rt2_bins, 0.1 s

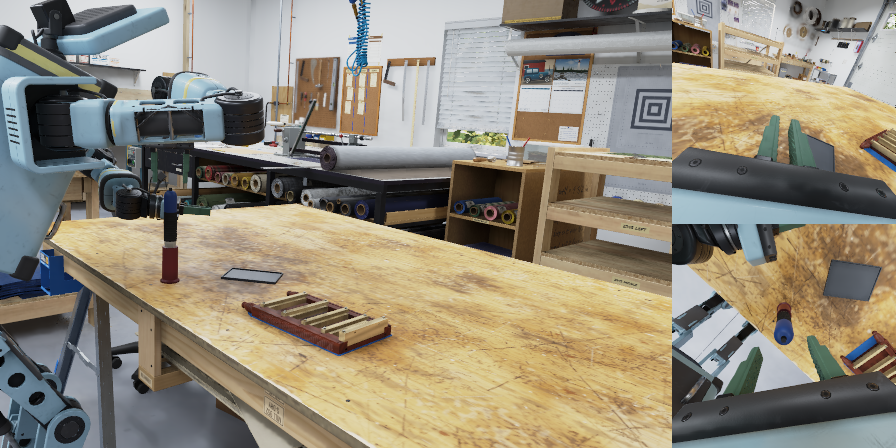R 335 -133 267, 0 0 -100, 87 -49 0, 60. L 497 -27 154, 87 -49 -7, -49 -87 2, 14. Base. Camera -308 -1434 447, 67 72 -19, 74 -67 6

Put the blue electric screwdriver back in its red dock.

0 128 128 129 128 128 128 116 128 128 128 128 128 128 223 128 128 128
